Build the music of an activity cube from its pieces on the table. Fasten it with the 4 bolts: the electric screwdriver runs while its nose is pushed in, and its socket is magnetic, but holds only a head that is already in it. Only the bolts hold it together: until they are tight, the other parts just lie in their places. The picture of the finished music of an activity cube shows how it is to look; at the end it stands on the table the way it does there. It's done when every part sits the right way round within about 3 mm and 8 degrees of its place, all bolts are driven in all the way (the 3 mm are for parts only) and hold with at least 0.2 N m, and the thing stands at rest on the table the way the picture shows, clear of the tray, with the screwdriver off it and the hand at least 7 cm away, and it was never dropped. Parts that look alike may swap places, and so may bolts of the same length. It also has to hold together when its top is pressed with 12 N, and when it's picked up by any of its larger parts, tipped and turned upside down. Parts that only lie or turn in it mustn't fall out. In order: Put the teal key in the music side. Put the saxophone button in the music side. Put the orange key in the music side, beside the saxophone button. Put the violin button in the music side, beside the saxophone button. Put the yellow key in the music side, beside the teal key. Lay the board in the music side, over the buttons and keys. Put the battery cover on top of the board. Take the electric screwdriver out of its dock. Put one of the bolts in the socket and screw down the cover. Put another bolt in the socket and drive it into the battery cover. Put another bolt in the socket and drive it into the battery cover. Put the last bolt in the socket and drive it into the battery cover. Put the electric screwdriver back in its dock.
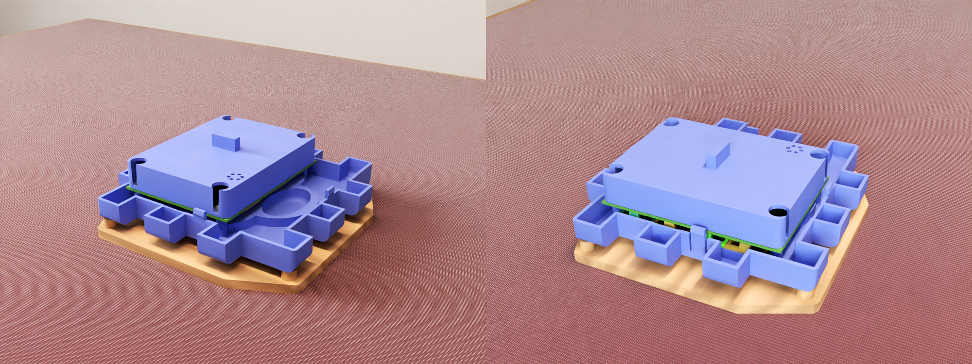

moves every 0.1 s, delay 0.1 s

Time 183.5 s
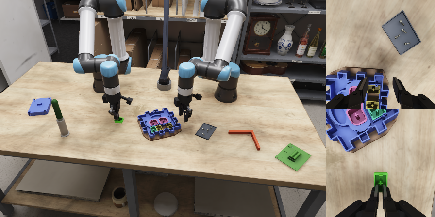C538 R445707498500600500477500403007 L533710498499600500537501407052

R552501502500526499500 L552500480500496499500
R552500503500526499500 L552499480500496499500
R554500503500527499500 L551498479500497499500
R553498502500526498500 L548497480500497499500
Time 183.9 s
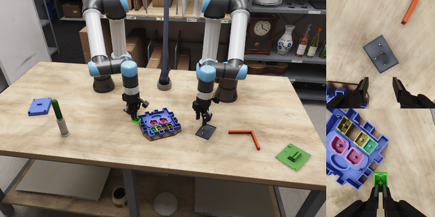C538 R468707499501600500440501420007 L555710489499600500541501409052

R554498502500526498500 L547497481500497499500
R554500502500527499500 L548498481500497499500
R552503502500526499500 L549500481500497499500
R545508503500522499500 L549500479500497499500
